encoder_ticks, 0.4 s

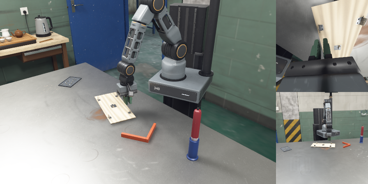R joints 24 26 131 1 24 103, 367 -135 829, -1 1 -100, 80 -60 -1, 11. Torso joints 480. Base. Camera 1324 462 1477, -77 -43 -47, -48 88 -2
2320,2342,3533,2055,2318,3215,11,480,0,0,2048

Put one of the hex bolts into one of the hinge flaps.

2319,2334,3533,2054,2327,3218,11,480,0,0,2048
